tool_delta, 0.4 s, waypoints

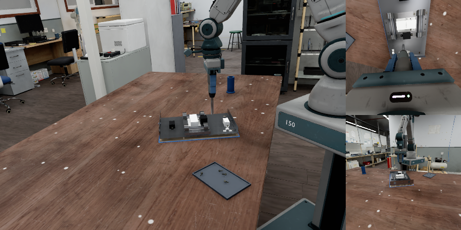R 128 321 966, 0 100 0, -2 0 100, 34. Base. Camera 497, -3 40 92, 100 7 0

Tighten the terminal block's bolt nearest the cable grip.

R447474507500499500466 B500500500
